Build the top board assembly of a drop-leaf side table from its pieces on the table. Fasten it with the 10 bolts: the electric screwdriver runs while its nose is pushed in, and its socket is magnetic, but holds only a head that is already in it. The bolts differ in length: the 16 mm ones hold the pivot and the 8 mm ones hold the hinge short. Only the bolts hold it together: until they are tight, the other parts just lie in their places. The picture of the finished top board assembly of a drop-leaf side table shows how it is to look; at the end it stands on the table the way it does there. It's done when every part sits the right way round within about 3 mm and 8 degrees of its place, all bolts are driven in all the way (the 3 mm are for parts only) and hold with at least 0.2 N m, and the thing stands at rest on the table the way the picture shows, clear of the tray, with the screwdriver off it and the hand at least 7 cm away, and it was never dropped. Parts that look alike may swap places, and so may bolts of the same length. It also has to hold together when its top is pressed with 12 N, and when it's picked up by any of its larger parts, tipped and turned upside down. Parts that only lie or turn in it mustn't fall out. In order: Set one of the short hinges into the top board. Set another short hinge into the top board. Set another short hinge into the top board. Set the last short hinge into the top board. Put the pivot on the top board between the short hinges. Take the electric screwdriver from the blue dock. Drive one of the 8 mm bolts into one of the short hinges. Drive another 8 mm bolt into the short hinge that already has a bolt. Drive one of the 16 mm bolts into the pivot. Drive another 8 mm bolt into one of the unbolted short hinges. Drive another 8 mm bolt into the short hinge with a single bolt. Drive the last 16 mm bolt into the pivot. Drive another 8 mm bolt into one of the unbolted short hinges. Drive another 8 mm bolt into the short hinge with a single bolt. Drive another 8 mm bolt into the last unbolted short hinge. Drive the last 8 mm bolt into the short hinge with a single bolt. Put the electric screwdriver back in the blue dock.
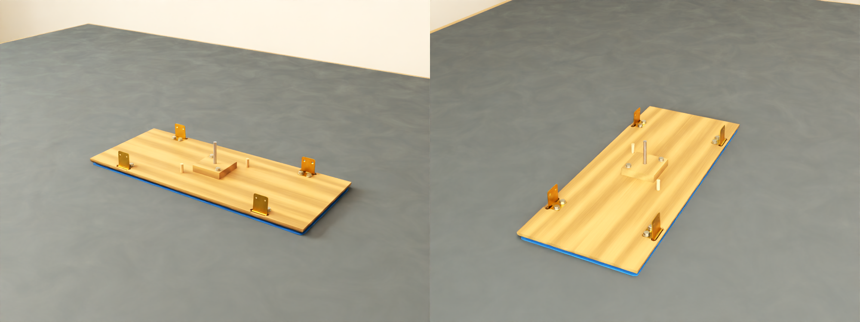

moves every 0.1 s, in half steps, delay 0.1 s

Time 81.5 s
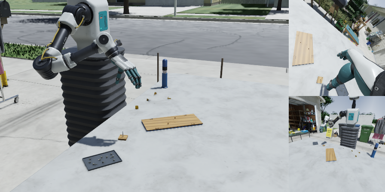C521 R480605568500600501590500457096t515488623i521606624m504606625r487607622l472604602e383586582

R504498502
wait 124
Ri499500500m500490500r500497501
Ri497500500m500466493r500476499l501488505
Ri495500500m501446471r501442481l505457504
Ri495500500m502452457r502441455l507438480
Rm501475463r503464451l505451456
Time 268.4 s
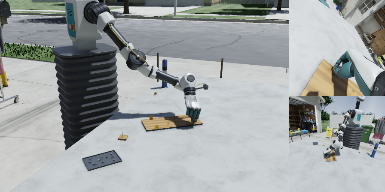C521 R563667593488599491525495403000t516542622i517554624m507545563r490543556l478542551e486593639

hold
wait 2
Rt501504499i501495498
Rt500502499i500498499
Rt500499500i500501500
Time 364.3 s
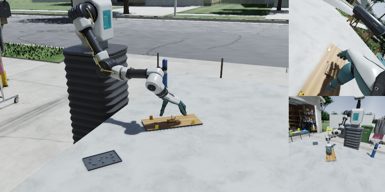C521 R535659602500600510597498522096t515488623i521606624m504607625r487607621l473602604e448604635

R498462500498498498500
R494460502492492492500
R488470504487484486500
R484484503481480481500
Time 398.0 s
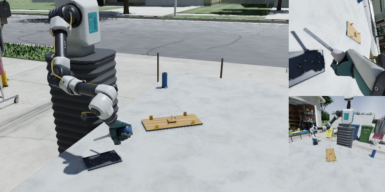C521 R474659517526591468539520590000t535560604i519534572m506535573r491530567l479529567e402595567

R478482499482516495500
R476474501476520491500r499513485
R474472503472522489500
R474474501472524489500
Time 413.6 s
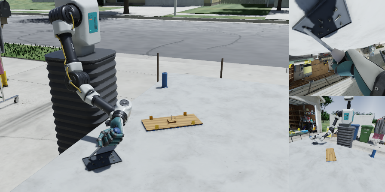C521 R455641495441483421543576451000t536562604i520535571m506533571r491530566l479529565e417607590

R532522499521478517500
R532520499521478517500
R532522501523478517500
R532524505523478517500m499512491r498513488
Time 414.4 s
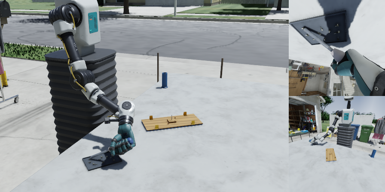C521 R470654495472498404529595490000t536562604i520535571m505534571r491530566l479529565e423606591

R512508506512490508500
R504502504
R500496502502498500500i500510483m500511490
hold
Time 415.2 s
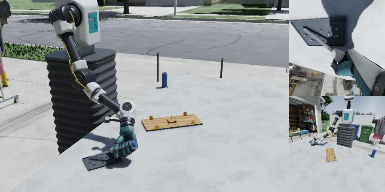C521 R472657496478504402524597498000t535562604i519535571m506533571r491530566l479529565e424605591

hold
Ri501510484
hold
hold
hold
hold
Rr498513487
hold
Rl499509480
hold
hold
hold
hold
Ri502510483
hold
hold
Rr499513488l500510480
hold
hold
hold
Ri501510484
hold
hold
Rm499511490
hold
hold
Rr498513488
hold
hold
hold
hold
Ri500510483
Rm500511490
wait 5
Ri501510484
hold
hold
R498488504l500510480
R496476504498500498500
R492462504494500492500
R486454505489500482500
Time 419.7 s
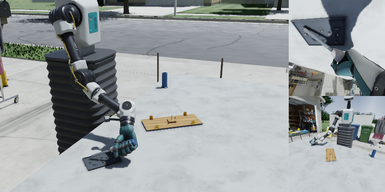C521 R471654496478502402526597497000t535562604i519535571m506533571r491530566l479529565e421607592

R480448509485500475500
R476446511481498471500
R478442513477498469500
R476442513477500469500
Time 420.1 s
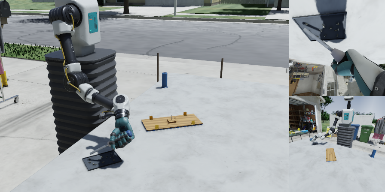C521 R467644497479495402543589486000t535562604i519535571m506533571r491530566l479529565e407611594

R478442513479500469500
R478444513479498469500i502510484
R476446509477498469500
R470450503477496469500
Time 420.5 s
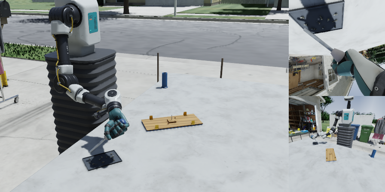C521 R462632499477485404562574473000t535562604i520535571m506533571r491530566l479529565e395612595

R464458497481492469500
R460470493487486470500
R458478491491480470500
R462486495497474474500i501510484
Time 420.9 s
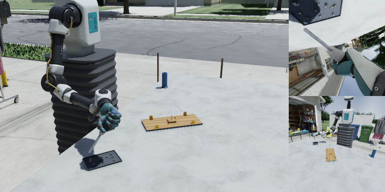C521 R455625498479478405579554470000t536562604i520535571m506533571r491530566l479529565e378608590

R470492503501472476500m499511490
R480496511507470478500
R485502517513470482500
R489510526518470487500
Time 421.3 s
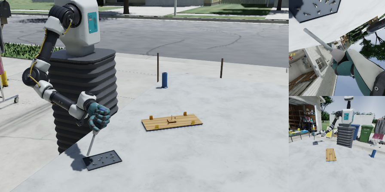C521 R450624499496482402591540489000t536562604i520535571m505533571r491530566l479529565e362597582

R493516530522472491500
R495516528522474495500
R497518522518482497500
R500522512512490498500
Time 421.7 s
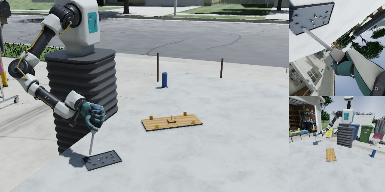C521 R448629504515496401593534512000t536562604i520535571m505533571r491530566l479529565e353587576

R502520506
R502510502i500510484l499509481
Rm500511490
hold
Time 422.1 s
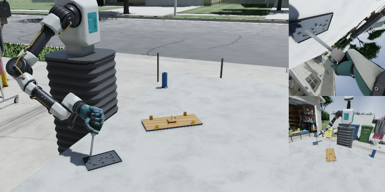C521 R448633505517499401593533516000t535562604i519535571m506533570r491530566l478529565e353588576

Rr499513488
hold
hold
Ri501510484
hold
hold
Rl500510481
hold
hold
hold
Rr498513488
hold
hold
hold
hold
hold
hold
hold
Ri502510484
hold
hold
hold
hold
Ri501510484
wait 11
Ri500510484
Rm499511491
hold
hold
hold
Ri501510484
hold
hold
R500496500502506500500
R500498496502516500500
R498498494500522500500m500511490
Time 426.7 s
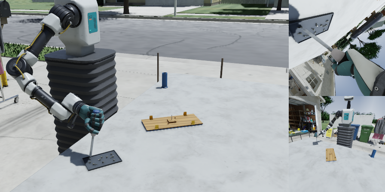C521 R448633505514499401594533513000t535562604i519535571m505534571r491530566l479529565e354590578

R498498494500524500500r499513488
R498498494502520500500
R498500498
hold
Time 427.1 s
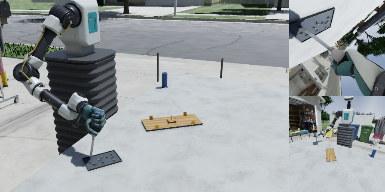C521 R447633503499499400594533499000t535562604i519535571m505534571r491530566l479529565e358596584

hold
hold
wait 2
Rr498513488
R498496500500508500500i502510484
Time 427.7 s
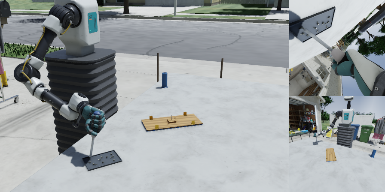C521 R446633503499499400594533499000t535562604i519535571m505534571r491530566l479529565e358596584

R494496496500520500500
R490496496502530500500
R490496498502532502500
R490498498502532502500i501510484
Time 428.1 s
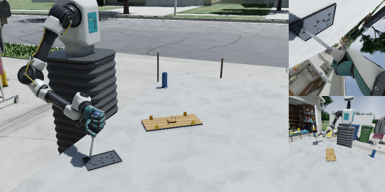C521 R444633502484499401593533485000t536562604i520535571m506534571r491530566l479529565e364602589

R490498498500534500500
R490496498500534500500
R488496500502534500500
R488496500502532500500
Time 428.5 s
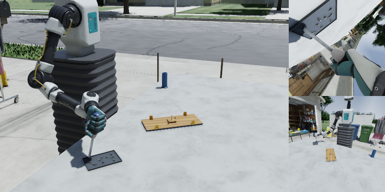C521 R441633502461499408587534463000t536562604i520535571m506534571r491530565l479529565e374608593

R490496500500532500500
R488496500500532500500
R488496502500534498500
R492496504502526498500
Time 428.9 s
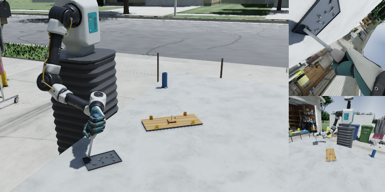C521 R437634502441499419576534444000t536562604i520535571m506534570r491530565l479529565e383610594

R498496504
R498496502500504500500
hold
hold
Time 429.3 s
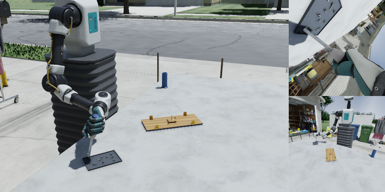C521 R436634502434499425570534437000t536562604i520535571m506534570r491530565l479529565e386611594

R502494502i500510484
hold
hold
hold
hold
Ri501510484
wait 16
Rl500510481
hold
hold
hold
hold
hold
hold
hold
hold
Ri502510484
hold
hold
Ri501510484
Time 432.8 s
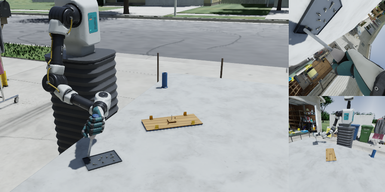C521 R436633502434499425570534437000t536562604i520535571m506534570r491530565l479529565e386611594

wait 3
R504496500502498500500
R514496497506496506500
R524498491510492512500
R536502487513488520500
R542506488515486525500
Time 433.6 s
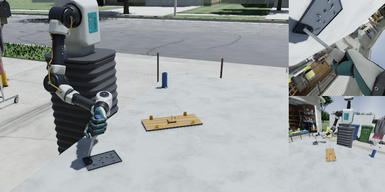C521 R440634500438497421570544443000t536562604i520535571m506534570r491530565l479529565e390611594

R544510490515486525500r499513489
R542512490515484525500
R540512491517484525500
R538514491517486527500
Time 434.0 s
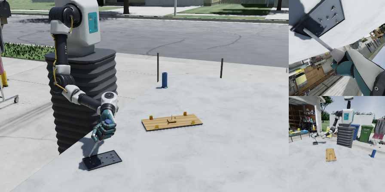C521 R450637497448495415565562456000t536562604i520535571m506534570r491530566l479529565e398611593

R538518493515486527500i500510484l499509481
R538522495515484525500
R536524497517484525500
R536524499517486525500
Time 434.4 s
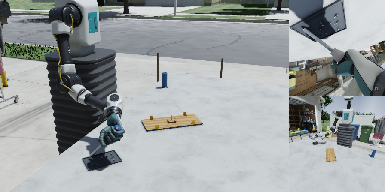C521 R458642496458495409555578470000t535562604i519535571m506534570r491530566l478529564e406610593

R534524499517486525500i501510484r498513489
R534526501517486527500
R532528503517484527500
R530528505517484525500
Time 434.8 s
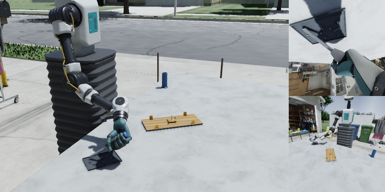C521 R466649495469498405541590485000t535562604i520535571m506534570r491530566l478529564e415609592

R526530505515486525500l500510481
R524528507515488523500
R518522507513490518500
R512512504510492512500
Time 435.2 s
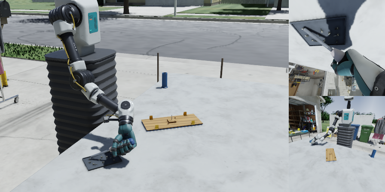C521 R471656496477503403526596497000t535562604i520535571m506534570r491530566l478529564e422606591

hold
hold
Rr498513488
hold
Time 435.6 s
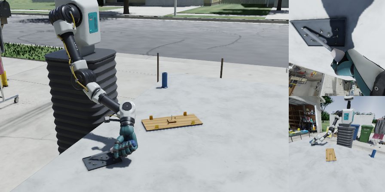C521 R472657496479504402524597499000t535562604i520535571m506534570r491530565l478529564e423606591

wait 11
Rl500510481
Rr499513489
hold
hold
hold
hold
hold
hold
hold
hold
hold
Ri502510484
hold
hold
Ri501510484m499511491
hold
Rr498513489l500509481
hold
Rt499503499
hold
hold
Rr498513488
Rm500511490
hold
hold
hold
hold
hold
Ri500510484l499509481
hold
Rt499503498
Ri501510484
R496484504498502496500
R492472504494502488500
R484462505493502478500
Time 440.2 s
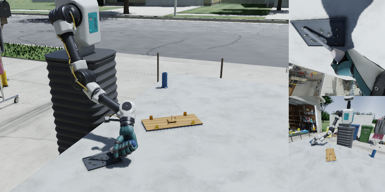C521 R471655496478503402526596497000t536562603i519535571m505534570r491530565l478529564e421607592

R478458507489502472500l500510481
R476458507487504472500
R476460509487504470500
R476460509487502470500
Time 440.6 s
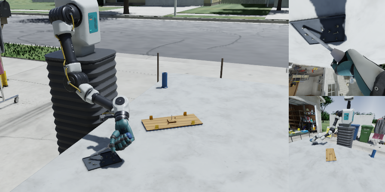C521 R467648497477500403544589489000t536562603i520535571m505534570r491530565l478529564e409610594

R472464511487502470500r499513489
R470466513487504470500
R468466513487504470500
R466468513487504472500
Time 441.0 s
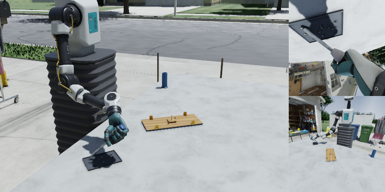C521 R461641499474496404563575480000t536562603i520535571m506534570r491530565l478529564e396612595

R464470513487504472500
R463472515487504470500
R463476517487502470500
R461480517487502470500
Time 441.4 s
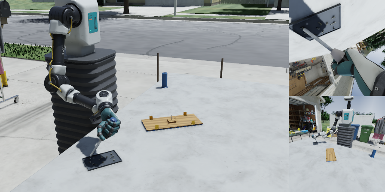C521 R453635502470493405577557472000t536562603i520535571m506534570r491530565l478529564e384611595

R459482517487504470500
R459482515487504470500
R461484515489504472500r498513489
R468488513491504476500
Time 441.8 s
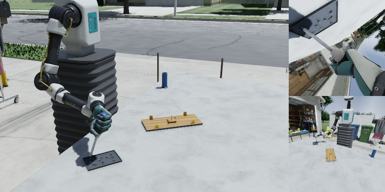C521 R445632505466491406587536466000t536562603i520535571m506534570r491530565l478529564e373608595

R478492511493502482500
R490494508l500510481
hold
hold
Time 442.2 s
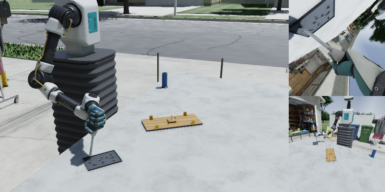C521 R440631506464491407589525463000t536562603i520535571m506534570r491530565l479529564e369607595

hold
hold
R500496502500500498500
hold
hold
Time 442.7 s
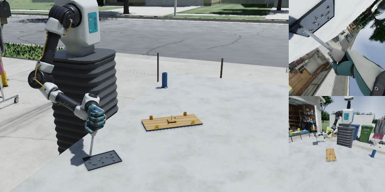C521 R440631506464491407590525463000t536562603i520535571m506534570r491530565l479529564e369607595

hold
hold
hold
hold
Ri502510484l500509481
hold
hold
hold
Ri501510484
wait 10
Ri500510484
hold
Rl499509481
hold
Ri501510484
hold
hold
hold
hold
Rl500509481
hold
hold
hold
hold
hold
hold
Rl501510481
hold
hold
R502498500
R504500500500502500500
R504500500l500509481
R500500500502502500500
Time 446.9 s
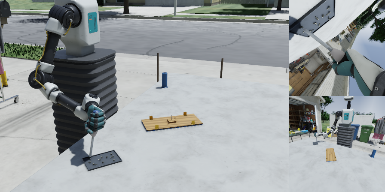C521 R440632506463490408589525462000t536562603i520535571m506534570r491530565l479529564e370607595

hold
hold
Rl499509481
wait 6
Rm499511490
hold
Rl500510481
Ri502510484
hold
hold
Ri501510484
hold
Rm500511491
hold
Rr499513488
hold
hold
hold
hold
hold
Rr498513489
hold
hold
hold
hold
Rm499511490
hold
Ri500510484
hold
hold
Ri501510484
hold
hold
hold
hold
Rm500511490
hold
hold
hold
hold
hold
R502498500m500511491
hold
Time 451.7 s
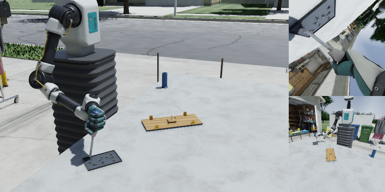C521 R440632506463491408589525462000t536562603i520535571m506534570r491530565l479529564e370607595

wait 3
R502498502
hold
Rl500509482
hold
